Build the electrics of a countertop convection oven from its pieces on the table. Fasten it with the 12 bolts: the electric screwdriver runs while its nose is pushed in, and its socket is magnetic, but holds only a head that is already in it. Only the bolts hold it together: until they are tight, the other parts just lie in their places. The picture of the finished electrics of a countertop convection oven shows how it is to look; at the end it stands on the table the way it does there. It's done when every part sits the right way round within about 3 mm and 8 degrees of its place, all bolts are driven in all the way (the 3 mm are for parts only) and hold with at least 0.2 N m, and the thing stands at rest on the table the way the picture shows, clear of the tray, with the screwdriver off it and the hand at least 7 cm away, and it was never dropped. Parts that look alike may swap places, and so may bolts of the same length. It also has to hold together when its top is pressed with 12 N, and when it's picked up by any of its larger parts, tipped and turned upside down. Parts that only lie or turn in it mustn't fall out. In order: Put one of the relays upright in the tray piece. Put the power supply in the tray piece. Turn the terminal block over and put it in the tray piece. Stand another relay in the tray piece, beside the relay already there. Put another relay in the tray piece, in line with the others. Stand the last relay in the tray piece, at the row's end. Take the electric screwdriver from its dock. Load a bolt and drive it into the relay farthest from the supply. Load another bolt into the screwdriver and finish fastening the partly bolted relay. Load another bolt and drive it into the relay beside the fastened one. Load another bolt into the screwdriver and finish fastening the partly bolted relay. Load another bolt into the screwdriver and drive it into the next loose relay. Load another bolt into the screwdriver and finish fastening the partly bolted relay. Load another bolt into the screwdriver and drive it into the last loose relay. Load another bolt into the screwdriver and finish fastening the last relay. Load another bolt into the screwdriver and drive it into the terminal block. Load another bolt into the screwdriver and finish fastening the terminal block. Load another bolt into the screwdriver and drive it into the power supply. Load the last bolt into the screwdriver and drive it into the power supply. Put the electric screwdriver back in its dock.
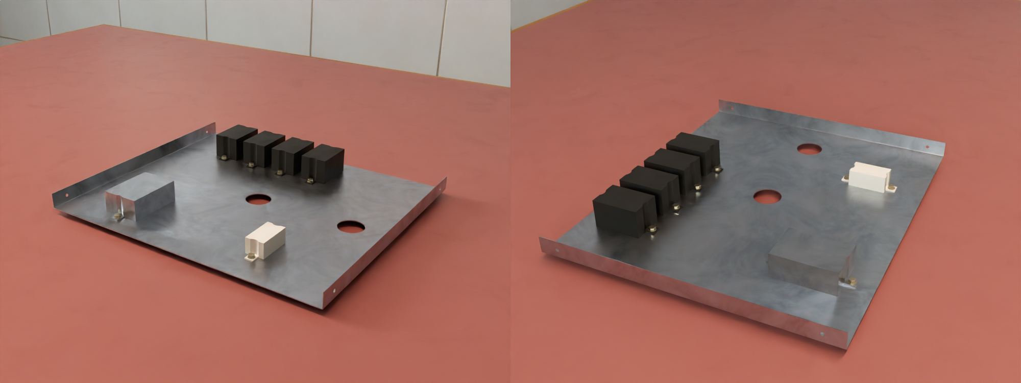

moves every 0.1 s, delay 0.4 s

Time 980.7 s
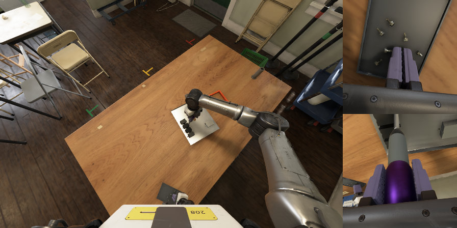C569 R536676310512596475588502548036e596612278 L506719192466593510527500596002e447653167 E500569

hold
hold
hold
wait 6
Re488553466
hold
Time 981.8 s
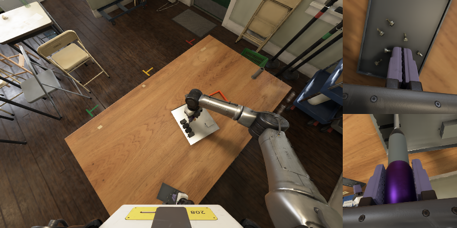C569 R536676310512596475588502547036e596612278 L506719192466593510527500596002e447653167 E500569

hold
hold
hold
hold
R500505499
hold
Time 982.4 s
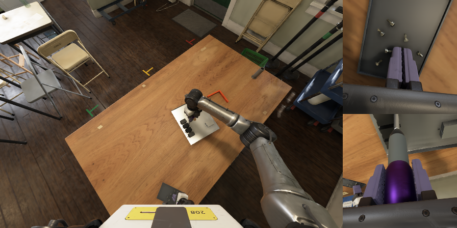C569 R536675310512596476588501548036e593625270 L506719191466593510527500596002e447652167 E500569

hold
hold
hold
hold
hold
